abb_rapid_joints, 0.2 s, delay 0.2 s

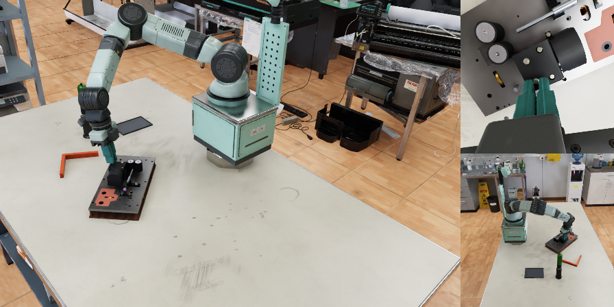R joints 55 69 59 104 118 -55 90, 447 -128 103, -8 15 -99, 86 51 0, 6. Camera 1001 1020 933, -59 -60 -54, -74 68 5
MoveAbsJ [55.3,68.7,58.5,103.6,118.3,-55.3,90.0], vmax, fine, tool0;
g_MoveTo 6.0;

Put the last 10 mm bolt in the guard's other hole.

MoveAbsJ [55.1,69.0,58.2,103.5,118.1,-55.1,90.1], vmax, fine, tool0;
g_MoveTo 0.0;
